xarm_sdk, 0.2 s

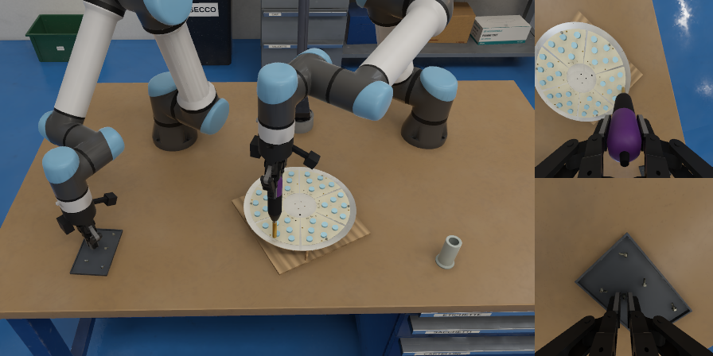R 522 -582 34, 0 -1 -100, 72 69 -1, 8. L 536 -103 253, 1 0 -100, 94 -34 0, 35. Camera 1305 -138 1034, -71 2 -70, 2 100 0
right.set_servo_cartesian([522.0, -581.6, 34.4, -179.5, 0.4, 133.7])
right.set_gripper_position(84)
left.set_servo_cartesian([536.3, -102.5, 252.8, 179.8, -0.2, 70.1])
left.set_gripper_position(347)

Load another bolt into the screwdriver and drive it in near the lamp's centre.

right.set_servo_cartesian([526.1, -586.8, 40.9, -179.7, 0.2, 133.7])
right.set_gripper_position(92)
left.set_servo_cartesian([536.2, -102.5, 254.1, 179.8, -0.2, 70.1])
left.set_gripper_position(250)
